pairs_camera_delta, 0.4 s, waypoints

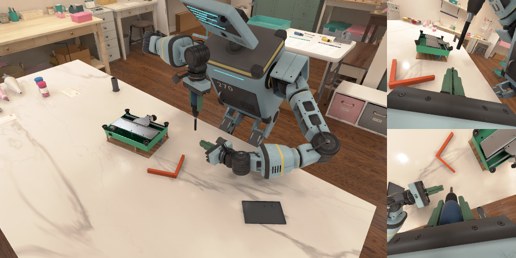R 10 -94 1030, -1 80 59, -64 -47 62, 34. L 42 63 1098, -65 -31 70, 74 -46 49, 2. Base. Camera 827, 1 -80 -60

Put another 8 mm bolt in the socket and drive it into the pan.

R: position x=+0 y=-1 z=+0 grip=-34 | L: position x=-28 y=-21 z=+23 rotation rx=-0.8 ry=-2.1 rz=+4.2 grip=-2
